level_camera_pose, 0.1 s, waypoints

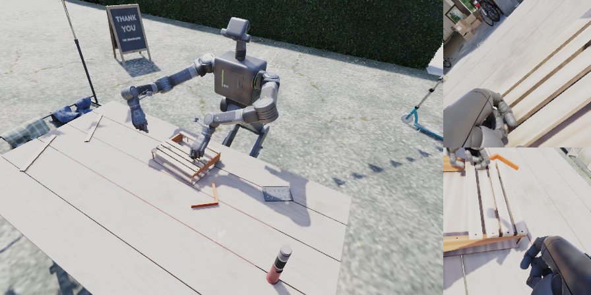R -397 821 1113, 18 96 21, 29 15 -95, 28, tips 16 17 107, 16 76 107, 6 43 74, -10 40 66, -21 39 60. L -89 874 940, 0 100 -6, 61 4 79, 16, tips 17 -25 106, 17 -68 108, 6 -44 74, -10 -40 66, -21 -39 60. Base. Camera 948, 3 65 76, 100 -5 0
R401705528518596521529515405028t500500500i500500500m500500500r500500500l500500500 L478719485500600494561504579016t500500500i500500500m500500500r500500500l500500500 B500500500

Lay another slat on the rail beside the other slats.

R401705528518596521529516406027 L476719487499600495561504579015t500500499
